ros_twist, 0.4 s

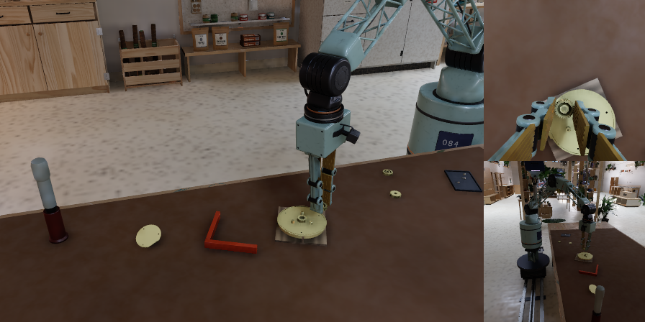R 871 -463 87, -3 6 -100, 90 -43 -5, 30. Base. Camera 1828 -429 736, -84 -21 -49, -24 97 0

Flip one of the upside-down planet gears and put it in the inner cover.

twist: {linear: {x: 0.051, y: -0.043, z: -0.035}, angular: {x: -0.01, y: -0.02, z: 0.14}}
gripper: {position: 0.019}
cmd_vel: {linear: {x: 0.000, y: 0.000}, angular: {z: 0.000}}
